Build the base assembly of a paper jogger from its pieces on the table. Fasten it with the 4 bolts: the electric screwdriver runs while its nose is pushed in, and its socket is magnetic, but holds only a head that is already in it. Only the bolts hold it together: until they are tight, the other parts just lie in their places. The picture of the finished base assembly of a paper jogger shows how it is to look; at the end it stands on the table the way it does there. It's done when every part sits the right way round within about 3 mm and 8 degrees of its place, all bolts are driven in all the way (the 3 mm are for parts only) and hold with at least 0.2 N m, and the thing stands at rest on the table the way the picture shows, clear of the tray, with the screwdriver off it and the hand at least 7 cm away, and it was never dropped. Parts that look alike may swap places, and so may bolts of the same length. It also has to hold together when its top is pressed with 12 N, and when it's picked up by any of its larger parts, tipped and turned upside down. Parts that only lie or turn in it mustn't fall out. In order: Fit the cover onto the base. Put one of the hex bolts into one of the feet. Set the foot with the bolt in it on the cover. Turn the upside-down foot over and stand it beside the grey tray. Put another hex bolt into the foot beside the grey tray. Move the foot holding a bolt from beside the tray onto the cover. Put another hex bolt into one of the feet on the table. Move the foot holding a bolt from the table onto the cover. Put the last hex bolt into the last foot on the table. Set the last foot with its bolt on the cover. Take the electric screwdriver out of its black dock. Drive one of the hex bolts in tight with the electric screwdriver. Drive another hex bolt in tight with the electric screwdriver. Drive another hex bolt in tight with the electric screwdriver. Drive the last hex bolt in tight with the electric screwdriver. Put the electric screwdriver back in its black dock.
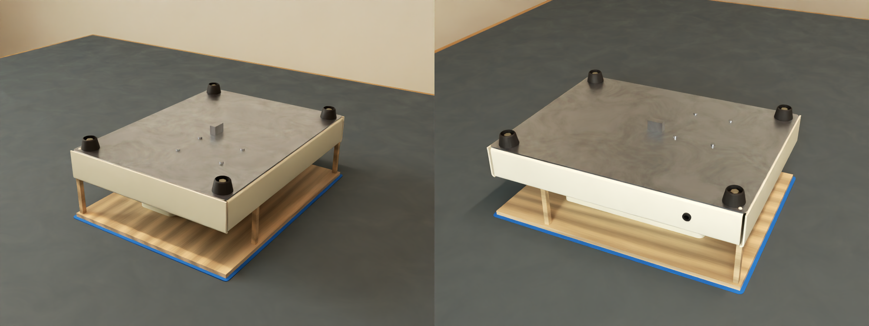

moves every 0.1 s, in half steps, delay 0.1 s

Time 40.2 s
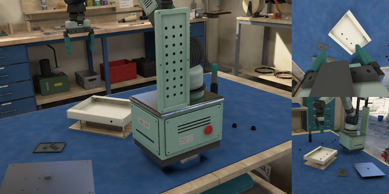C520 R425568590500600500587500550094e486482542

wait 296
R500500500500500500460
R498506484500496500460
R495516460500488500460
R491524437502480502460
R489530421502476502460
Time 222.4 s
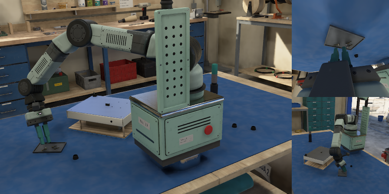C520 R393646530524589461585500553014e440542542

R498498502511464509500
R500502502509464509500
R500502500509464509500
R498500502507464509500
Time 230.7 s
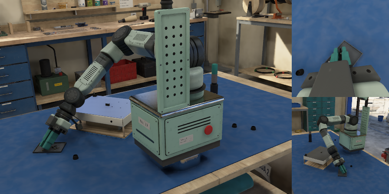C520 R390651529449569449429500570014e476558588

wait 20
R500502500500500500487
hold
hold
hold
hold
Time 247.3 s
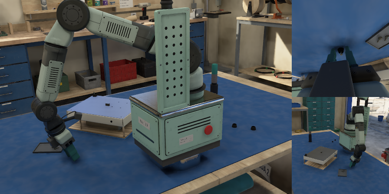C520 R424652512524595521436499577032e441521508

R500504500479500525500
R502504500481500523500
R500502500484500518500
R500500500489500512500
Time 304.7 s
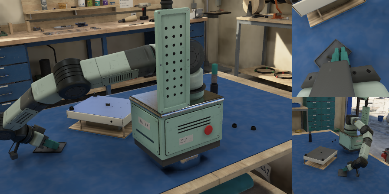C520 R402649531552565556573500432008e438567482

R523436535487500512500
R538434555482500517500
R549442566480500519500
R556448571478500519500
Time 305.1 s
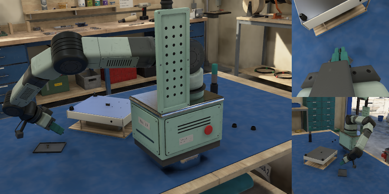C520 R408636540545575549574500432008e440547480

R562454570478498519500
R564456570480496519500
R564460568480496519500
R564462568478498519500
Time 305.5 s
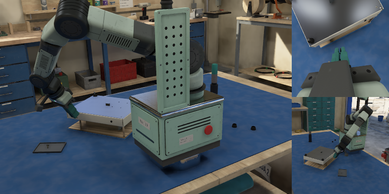C520 R421626555532587537575500434008e444523489

R570466571478498519500
R574470569478496517500
R573472565478496517500
R575476562478496519500
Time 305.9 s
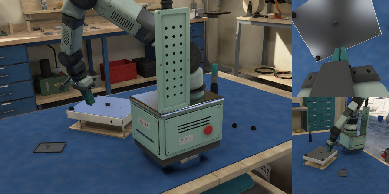C520 R436619570519596523577500436008e452503509

R579484560478496519500
R587490559478496517500
R590494554478496517500
R596496551480496515500
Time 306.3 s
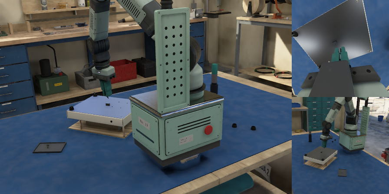C520 R454616583505600507578500438008e468491535

R602498549489496508500
R607500546496496503500
R605498542
R606496536500498500500
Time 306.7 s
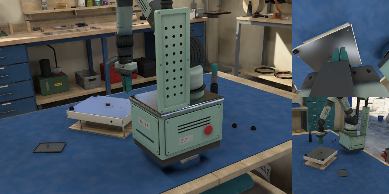C520 R473616592500600500580501440008e485487552

R605496530500496498500
R608498523500496498500
R607500518500496500500
R611502511498496500500
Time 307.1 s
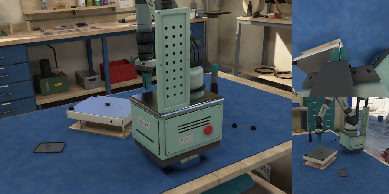C520 R498615600500600500582500442008e498485559

R607502501495496505500
R607502497489496508500
R606498493485496510500
R608498489485496510500
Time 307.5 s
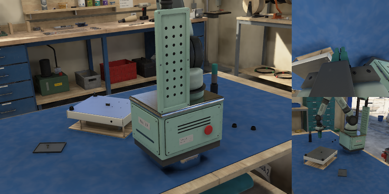C520 R521615600496600494583501445008e515485565

R610500479485496510500
R607508473485496510500
R603518468485496510500
R602528462485496510500
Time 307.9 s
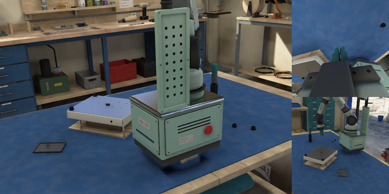C520 R544616596488598483585502447008e531487568

R597536458485496508500
R591542457485496508500
R589550457485496510500
R587556458485496510500
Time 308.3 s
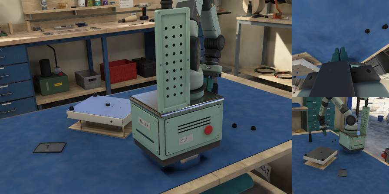C520 R565624587482594472586502450008e546496574

R583560454485498508500
R576560453485498508500
R567554456487498508500
R555546462489500506500
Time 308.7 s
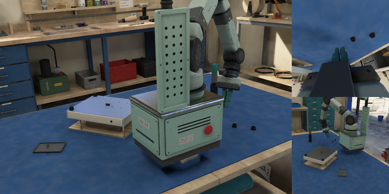C520 R582637577475589461587503451008e562511580

R548540465491500505500
R535530475495500505500
R518516485
hold
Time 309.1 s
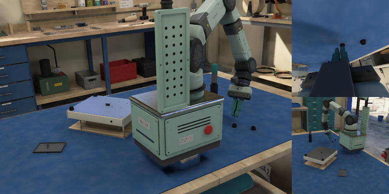C520 R591645571472586456587504451008e572522581

hold
hold
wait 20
R500502498
R499504494
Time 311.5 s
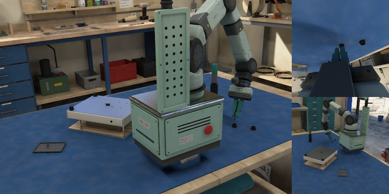C520 R591645571472586457587503451008e572522581

R499506492498500500500
R497506490
R497504490
R497504490
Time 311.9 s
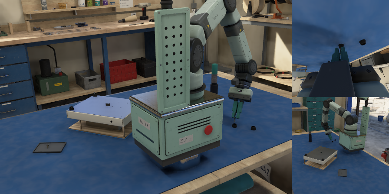C520 R590646569472585456587503451008e573523581

R497504492
R497506492
R497508494
R499508496
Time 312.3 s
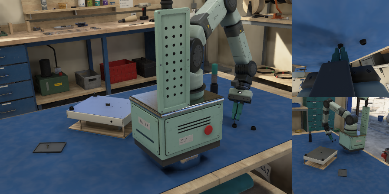C520 R590647567472585456587503451008e573523581

R500508498
R500508498
R500508498
R500506500
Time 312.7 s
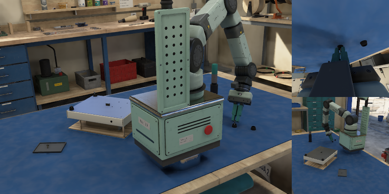C520 R590649567472585456587503451008e574524581

R500506500
R500500500
hold
hold
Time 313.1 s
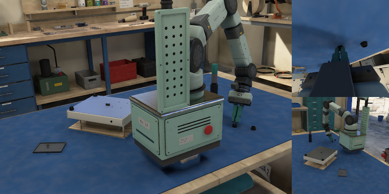C520 R590649567472585456587503451008e574525581

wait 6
R498500502
hold
R496502501
R498502498
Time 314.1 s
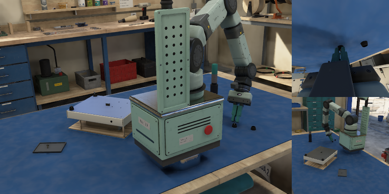C520 R589649567472585456587503451008e574525581

R499502496
R501502496
hold
R504500499
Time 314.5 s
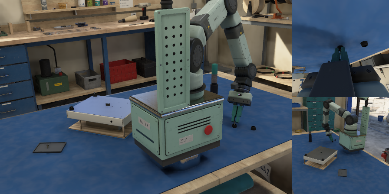C520 R589649567472585456587503451008e574525581

R504500501
R503500504
R499502504
R497502505
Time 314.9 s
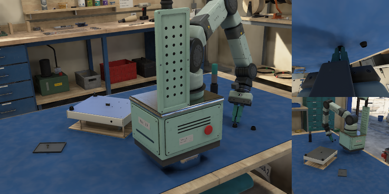C520 R590649567472585456587503451008e574525581

R496502501
hold
R499500496
hold
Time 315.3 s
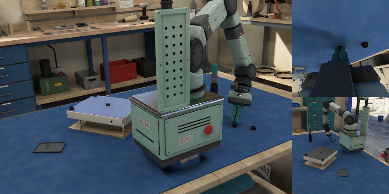C520 R589650567472585456587503451008e574525582

hold
R502502500
hold
R500502500
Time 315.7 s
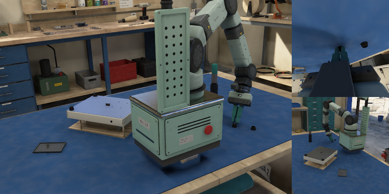C520 R590650567472585456587503451008e574525582

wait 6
R500500500500500500524
hold
hold
hold
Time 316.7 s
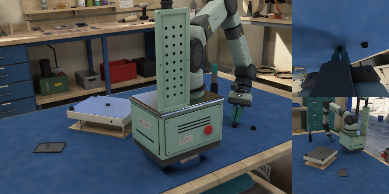C520 R589650567472585456587503451018e574526582

hold
hold
R500500500502500498500
R500502500507500495500
R500504500513500492500
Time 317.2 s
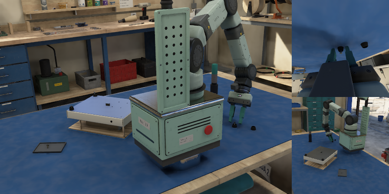C520 R589650567473586456587503451032e574525582

R500504498518500487500
R500506498524500485500
R500506500528500482500
R500506500528500482500
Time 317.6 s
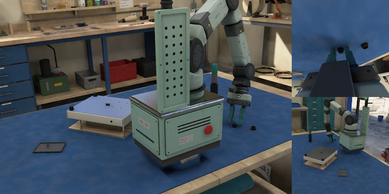C520 R589651566479592466587502451032e575520578

R498506500528502482500
R500504498526502484500
R500502498524500485500
R502502500518500487500
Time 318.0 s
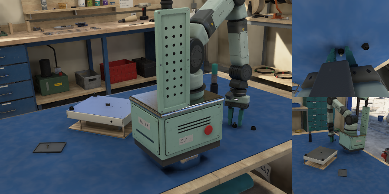C520 R589652566492599488587501451032e580514570

R500502500515500490500
R500500498511500494500
R500500500506500497500
hold
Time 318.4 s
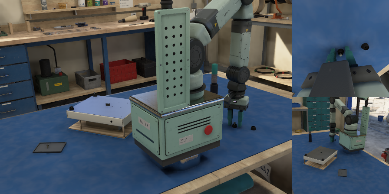C520 R589653566500600499587500451032e586513563

R500500500
R500500500500500500483
R500500500
hold
hold
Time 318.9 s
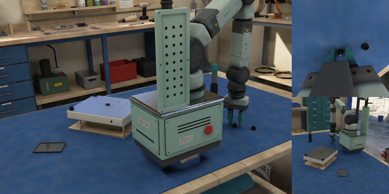C520 R589653566500600500587500451027e586513562

hold
hold
R500500500500500500496
hold
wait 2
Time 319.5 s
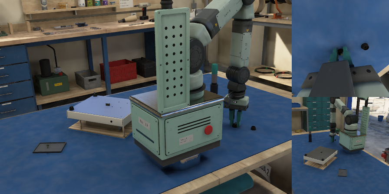C520 R589653566500600500587500451019e586513562

hold
hold
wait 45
R500492500
R502470500
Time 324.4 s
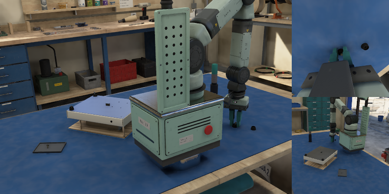C520 R589653566500600500587500451019e586513562

R500442502
R493416505
R486402512
R475400526500498500500
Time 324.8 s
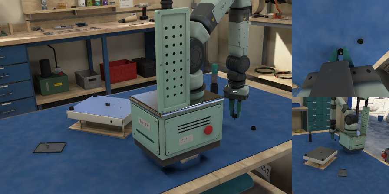C520 R589639567500600500587500451019e579502559

R464408543500496500500
R453426557498492500500
R447442568498490502500
R440456575500492502500
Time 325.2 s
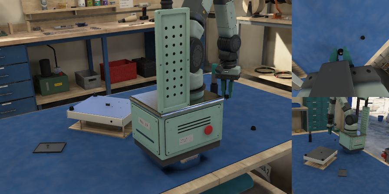C520 R580620577501600500589499455019e559487557

R430464578500492500500
R423470571500490500500
R414474564500490500500
R409482555500492500500
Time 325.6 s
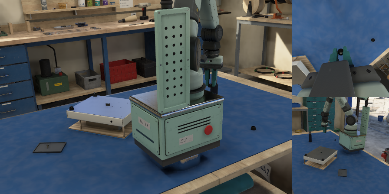C520 R567613591500600500592500460019e543483560

R401486546500492500500
R400490536500490502500
R393492531500490502500
R392498519500492500500
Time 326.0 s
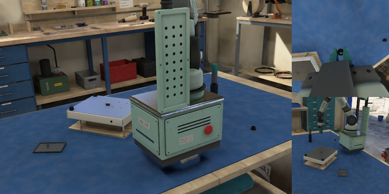C520 R543610601500600499594500467019e530482561

R390502507502492500500
R392506495502490500500
R395506486500490502500
R392502479498490502500
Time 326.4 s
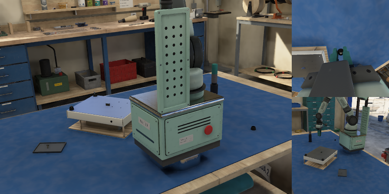C520 R520610602501600500596499473019e517482560

R395500472500492500500
R398500462500492500500
R400502451500490500500
R405506440500490502500
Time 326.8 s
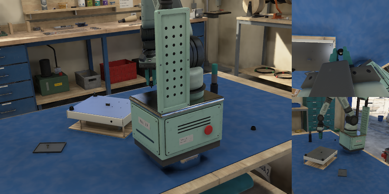C520 R497611595501600500598499480019e505481556

R414508431500492502500
R423510424500492500500
R432512416498490500500
R444514413498492500500
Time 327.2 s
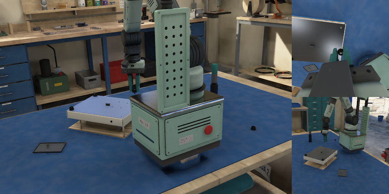C520 R480613579501600500599499486019e495480548

R449518410500494502500
R456522415
R466526428
R477530447
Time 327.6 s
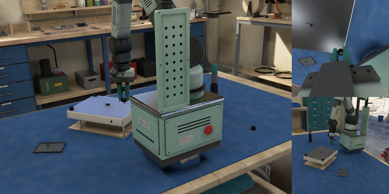C520 R470617561500600501599500490019e487481541

R485530468
R494518485
hold
hold
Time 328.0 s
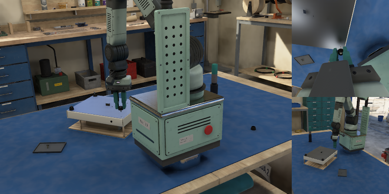C520 R467622555500600500599500490019e481484540

hold
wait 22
R500502498
R497512496
R497522496
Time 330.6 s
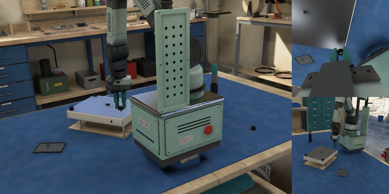C520 R467622555500600500599500490019e481484541

R500526498
R500522502
R500514502
R498508500
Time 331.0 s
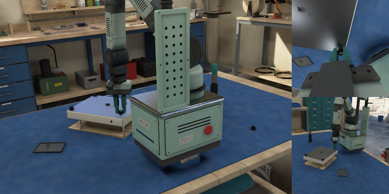C520 R467627555500600500599500490019e478488544

R500506500
R500504500
R502502502
R503502504
